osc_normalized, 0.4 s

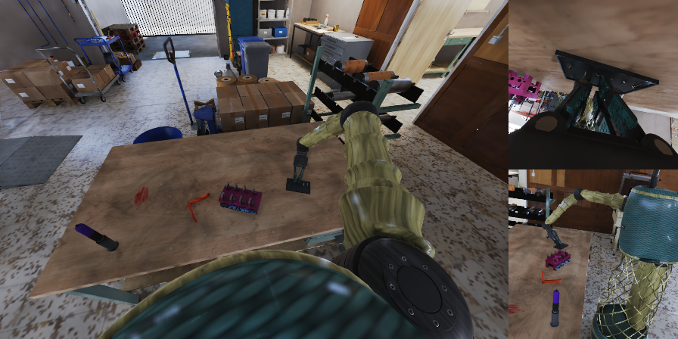R 601 -583 795, -58 50 -64, -65 -76 0, 12. Base. Head -27 47. Camera 122 -38 1612, 61 -31 -73, -45 -89 0

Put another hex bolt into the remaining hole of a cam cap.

[-0.002, -0.002, -0.011, 0.000, 0.000, 0.000, 0.79, 0.000, 0.000, 0.000, 0.000, 0.000]
